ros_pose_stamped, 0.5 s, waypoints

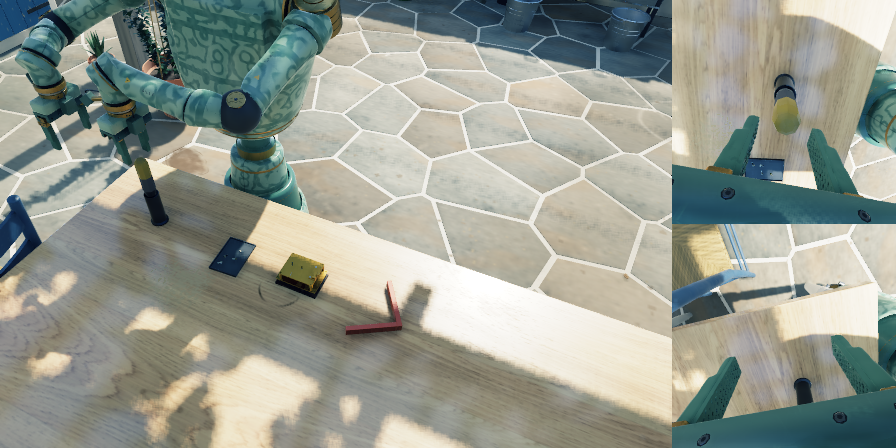R 385 -302 223, 0 0 -100, -100 0 0, 92. L 387 -86 240, -1 -1 -100, -99 10 1, 50. Base. Camera 1050 720 983, -64 -26 -72, -41 91 3
right_pose: {position: {x: 0.3845, y: -0.3021, z: 0.2227}, orientation: {x: -0.706, y: 0.708, z: -0.002, w: 0.001}}
right_gripper: {position: 0.0918}
left_pose: {position: {x: 0.3875, y: -0.0859, z: 0.2404}, orientation: {x: 0.670, y: -0.742, z: 0.001, w: 0.006}}
left_gripper: {position: 0.0500}
base: {forward: 0.0000, left: 0.0000, turn_left: 0.000}

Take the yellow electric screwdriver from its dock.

right_pose: {position: {x: 0.3845, y: -0.3023, z: 0.2227}, orientation: {x: -0.706, y: 0.708, z: -0.002, w: 0.000}}
left_pose: {position: {x: 0.3851, y: -0.0865, z: 0.2002}, orientation: {x: 0.585, y: -0.811, z: 0.003, w: 0.003}}
